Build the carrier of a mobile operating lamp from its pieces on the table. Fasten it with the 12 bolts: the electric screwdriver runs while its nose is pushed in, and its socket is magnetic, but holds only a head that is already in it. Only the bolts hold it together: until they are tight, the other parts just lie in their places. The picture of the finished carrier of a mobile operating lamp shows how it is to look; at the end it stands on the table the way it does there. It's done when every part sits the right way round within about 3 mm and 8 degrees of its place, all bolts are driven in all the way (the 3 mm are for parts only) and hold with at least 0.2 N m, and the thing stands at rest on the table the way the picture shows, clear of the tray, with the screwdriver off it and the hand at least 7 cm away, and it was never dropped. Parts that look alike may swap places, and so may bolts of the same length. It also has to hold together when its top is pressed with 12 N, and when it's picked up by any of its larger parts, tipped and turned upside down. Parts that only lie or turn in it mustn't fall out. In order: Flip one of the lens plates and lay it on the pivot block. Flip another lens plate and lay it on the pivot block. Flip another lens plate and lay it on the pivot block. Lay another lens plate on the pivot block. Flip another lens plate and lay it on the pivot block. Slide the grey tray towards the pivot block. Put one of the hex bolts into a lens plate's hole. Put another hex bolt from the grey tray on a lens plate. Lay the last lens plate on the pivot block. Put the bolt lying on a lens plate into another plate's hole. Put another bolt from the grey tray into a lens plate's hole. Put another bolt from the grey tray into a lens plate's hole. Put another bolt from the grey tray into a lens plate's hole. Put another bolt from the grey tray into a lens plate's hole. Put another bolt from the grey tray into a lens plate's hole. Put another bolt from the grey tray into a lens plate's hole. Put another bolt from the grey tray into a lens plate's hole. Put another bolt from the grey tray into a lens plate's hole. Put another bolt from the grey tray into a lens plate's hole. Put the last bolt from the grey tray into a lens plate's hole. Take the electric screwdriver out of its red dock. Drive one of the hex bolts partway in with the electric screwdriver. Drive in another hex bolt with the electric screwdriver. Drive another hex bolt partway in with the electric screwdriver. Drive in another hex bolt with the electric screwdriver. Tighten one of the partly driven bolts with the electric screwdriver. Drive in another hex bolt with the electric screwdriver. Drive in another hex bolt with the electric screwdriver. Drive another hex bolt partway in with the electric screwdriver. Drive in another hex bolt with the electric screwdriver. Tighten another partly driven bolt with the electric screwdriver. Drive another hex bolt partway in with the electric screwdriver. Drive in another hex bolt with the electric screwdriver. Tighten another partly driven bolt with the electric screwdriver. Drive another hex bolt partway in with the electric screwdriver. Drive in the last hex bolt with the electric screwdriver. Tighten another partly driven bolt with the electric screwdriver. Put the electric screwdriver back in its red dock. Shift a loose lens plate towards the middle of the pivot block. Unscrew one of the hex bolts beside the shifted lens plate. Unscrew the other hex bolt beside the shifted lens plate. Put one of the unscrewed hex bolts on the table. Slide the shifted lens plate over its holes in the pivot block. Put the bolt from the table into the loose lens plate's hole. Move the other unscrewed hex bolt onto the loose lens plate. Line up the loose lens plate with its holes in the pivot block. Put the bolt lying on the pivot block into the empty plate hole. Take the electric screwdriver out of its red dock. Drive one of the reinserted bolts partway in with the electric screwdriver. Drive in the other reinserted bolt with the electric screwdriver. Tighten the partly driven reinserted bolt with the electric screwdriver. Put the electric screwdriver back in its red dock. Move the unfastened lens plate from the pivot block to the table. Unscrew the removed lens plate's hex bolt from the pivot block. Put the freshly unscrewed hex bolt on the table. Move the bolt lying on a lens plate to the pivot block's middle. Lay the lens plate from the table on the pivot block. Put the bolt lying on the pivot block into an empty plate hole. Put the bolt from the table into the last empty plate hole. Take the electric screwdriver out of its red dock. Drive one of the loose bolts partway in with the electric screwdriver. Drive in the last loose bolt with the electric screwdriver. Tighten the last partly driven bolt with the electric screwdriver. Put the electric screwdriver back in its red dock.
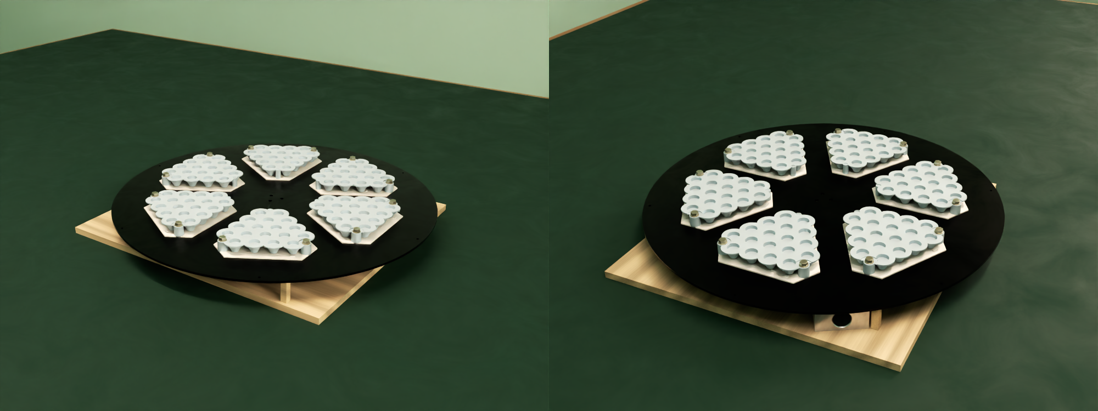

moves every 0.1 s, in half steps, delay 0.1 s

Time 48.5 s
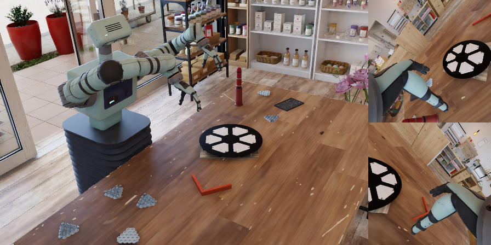C529 R494681612501600499580499440081t513490603i518589604m503589605e423622572 L526675705499600501420499560081t513510603i518411604m503411605e473668775

R497496500 L497496500
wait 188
R496502499 L496500499
R499514499e500494511 L499510499e493496504
R499524499e500492517 L499522499
R497522500e500498514 L497524500e493510501
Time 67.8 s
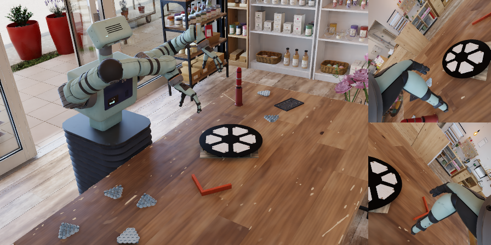C529 R494685612501600499580499440081t513490603i518589604m503589605e423622573 L526678705499600502420499560081t513510603i518411604m503411605e472669775

R497508500e496492516 L497510500
R494498500 L494498500e494494503
hold
hold
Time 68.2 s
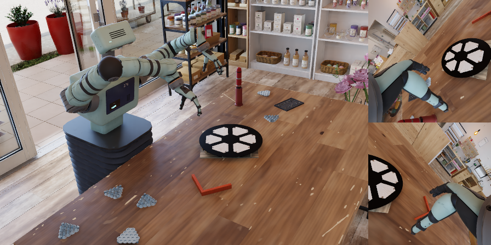C529 R494686612501600499580498440081t513490603i518589604m503589605e422620575 L526680705500600501420499560081t513510603i518411604m503411605e471668776

hold
hold
hold
hold
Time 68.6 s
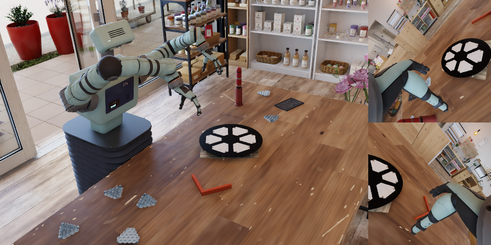C529 R494686612501600499580499440081t513490603i518589604m503589605e423620575 L526680705499600501420499560081t513510603i518411604m503411605e471668776

R496500507506500500500
R491508520517500503500e503508494
R487516535530502505500
R485520551545504506500e504526479
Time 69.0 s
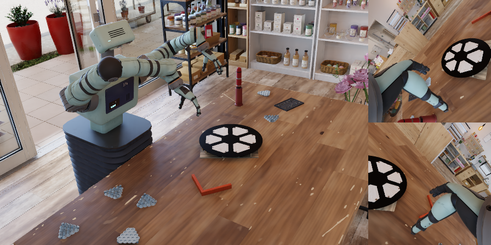C529 R492688617499599511579508439081t513490603i518589604m503590605e423622574 L526680705499600501420499560081t513510603i518411604m503411605e471668776

R482518568559508509500e505532473
R478508583572512511500e506542466
R476492593586518514500e503550460
R476470596599524521500e500560455
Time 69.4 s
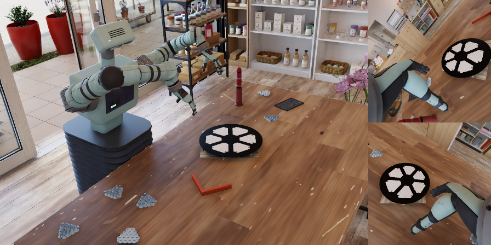C529 R488689636495579561571546447081t513490603i518589604m503590605e424630567 L526680705499600501420499560081t513510603i518411604m503411605e471668776

R483442589611532525500e496570450
R494412571620540531500e492576449 L497496500
R508388540628546540500e488586448 Le503506497
R527370496635552547500e481592449
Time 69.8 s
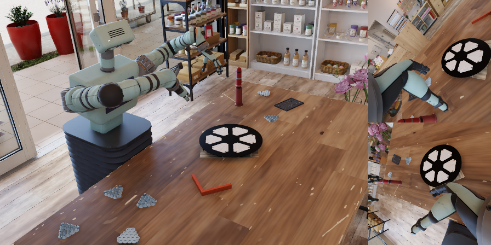C529 R488670652510503599543590493081t513490603i518589604m503590605e422645556 L526680705499600501420499560081t513510603i518411604m503411605e471669776

R543364447639558554500
R553382394645562562500
R560416344648562568500
R557460304648562571500e449600463
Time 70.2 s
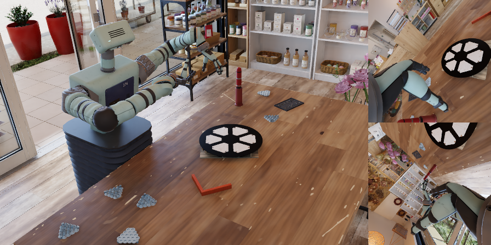C529 R502644628566437542518567572081t513490603i518589604m503590605e414663546 L526680705500600501420499560081t513510603i518411604m503411605e470668776

R543512281646562572500
R519564277643560572500
R489606292638560569500e435592482
R458636317629560566500
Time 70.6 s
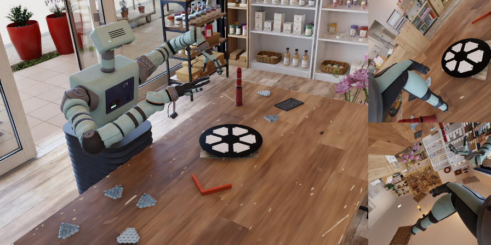C529 R507659579589490455543486589081t513490603i518589604m503590605e400682540 L526680705499600501420499560081t513510603i518411604m503411605e470668776

R431650347621562564500e429574494
R407652379614562559500e431566501
R388642408606560553500e428558503
R379622436594560548500e432548508
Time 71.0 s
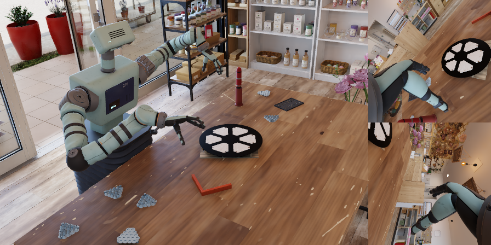C529 R487694552551570450586460532081t513490603i518589604m503590605e383697539 L526680705499600501420499560081t513510603i518411604m503411605e470668776

R380600455580558542500e439538509
R390576471566554533500e448530509
R401556479552550527500e455524508
R417540484539542523500e463518508
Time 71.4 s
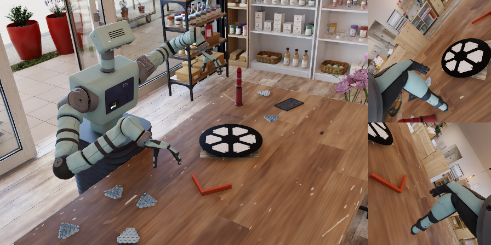C529 R462712546515597483596481477081t513490603i518589604m503590605e370704541 L526680705499600501420499560081t513510603i518411604m503411605e470668776

R434528489531534517500e472512508
R448518492522528514500e479508507
R463510494513520510500
R480504497507510504500e496502501
